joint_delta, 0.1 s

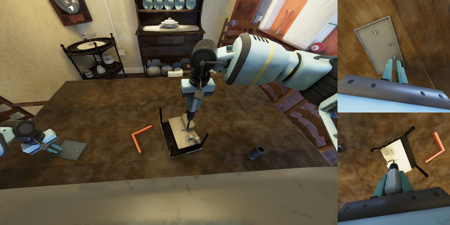R joints 112 32 -91 102 -86 91 -110, 466 -128 283, 0 -1 -100, 0 100 -1, 33. L joints 84 73 -98 76 91 -59 47, 417 579 42, 0 0 -100, -70 71 0, 10. Torso joints 477. Base. Camera 142 -5 633, 64 -4 -77, -6 -100 0

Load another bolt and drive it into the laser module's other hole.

R495500498501495496500490 B500500500
